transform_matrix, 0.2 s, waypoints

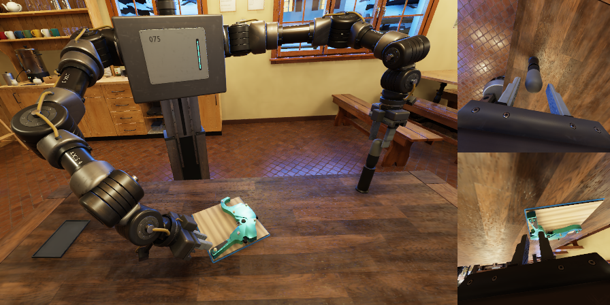R 562 -49 90, -16 61 -77, -97 -26 0, 20. L 487 624 227, 0 0 -100, 97 -26 0, 53. Base. Camera 938 -85 572, -83 26 -49, 33 94 -5
right matrix: 0.203 -0.966 -0.162 0.562 -0.746 -0.260 0.614 -0.049 -0.635 -0.004 -0.773 0.090; gripper: 0.020
left matrix: 0.261 0.965 0.001 0.487 0.965 -0.261 0.001 0.624 0.001 0.001 -1.000 0.227; gripper: 0.053
base: 0.000 0.000 0.000

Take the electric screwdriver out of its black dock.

right matrix: 0.204 -0.965 -0.163 0.562 -0.744 -0.261 0.615 -0.049 -0.636 -0.004 -0.772 0.090
left matrix: 0.261 0.965 0.002 0.487 0.965 -0.261 0.001 0.624 0.001 0.002 -1.000 0.201; gripper: 0.049
base: 0.000 0.000 0.001
